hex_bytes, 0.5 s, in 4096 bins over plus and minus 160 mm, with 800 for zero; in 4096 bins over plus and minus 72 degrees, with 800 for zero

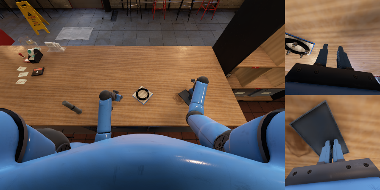R 433 827 412, 2 100 -8, 96 0 27, 11. L -195 771 390, 16 89 43, -94 0 35, 28. Base. Head 0 62. Camera 846, 0 88 47, 100 0 0

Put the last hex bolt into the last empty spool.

89D56A546899937727FFF800800800800800800B2C800800800800800
